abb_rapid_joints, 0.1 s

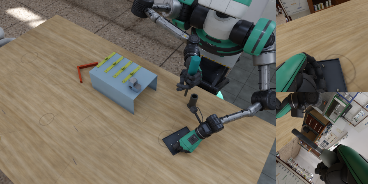R joints 129 27 -101 113 28 -55 0, 605 55 335, 98 -18 -11, 17 98 -14, 0, tips 15 52 120, 23 44 123, 5 36 118, -10 39 72, -22 37 69. L joints 54 33 -39 85 54 -59 28, 647 119 2, -6 -40 -91, -99 14 0, 2, tips 17 -35 106, 18 -60 108, 6 -43 72, -10 -40 65, -21 -39 59. Torso joints 159. Base. Camera 1146 260 1013, -50 -38 -78, -60 80 -1
T_ROB_R: MoveAbsJ [129.4,27.1,-101.3,112.9,28.2,-54.9,-0.2], vmax, fine, tool0;
T_ROB_R: g_MoveTo 0.0;
T_ROB_R: Set_thumb [15.2,51.8,119.6];
T_ROB_R: Set_index [22.9,44.0,123.3];
T_ROB_R: Set_middle [4.7,36.4,118.1];
T_ROB_R: Set_ring [-9.5,39.0,71.6];
T_ROB_R: Set_little [-22.0,37.4,69.0];
T_ROB_L: MoveAbsJ [54.5,33.1,-38.8,85.2,54.4,-58.6,27.8], vmax, fine, tool0;
T_ROB_L: g_MoveTo 1.7;
T_ROB_L: Set_thumb [17.2,-34.5,106.3];
T_ROB_L: Set_index [18.2,-59.7,107.9];
T_ROB_L: Set_middle [6.1,-42.6,72.4];
T_ROB_L: Set_ring [-10.1,-40.2,65.1];
T_ROB_L: Set_little [-20.9,-39.0,59.0];
Set_torso [158.8];
Set_base [0.0,0.0,0.0];

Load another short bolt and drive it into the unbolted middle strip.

T_ROB_R: MoveAbsJ [129.6,27.2,-101.1,112.8,28.8,-54.8,-0.4], vmax, fine, tool0;
T_ROB_R: Set_thumb [29.4,75.4,104.1];
T_ROB_R: Set_index [14.1,21.0,108.7];
T_ROB_R: Set_middle [3.9,31.6,114.3];
T_ROB_R: Set_ring [-9.6,40.2,65.6];
T_ROB_R: Set_little [-20.5,39.2,59.7];
T_ROB_L: MoveAbsJ [54.4,33.2,-38.8,85.3,54.4,-58.6,27.8], vmax, fine, tool0;
T_ROB_L: g_MoveTo 1.6;
T_ROB_L: Set_thumb [17.1,-34.6,106.3];
T_ROB_L: Set_index [18.1,-59.3,107.9];
T_ROB_L: Set_middle [6.1,-43.7,74.4];
T_ROB_L: Set_ring [-10.1,-40.1,66.1];
T_ROB_L: Set_little [-20.6,-39.0,59.1];
Set_base [-0.1,0.0,0.0];
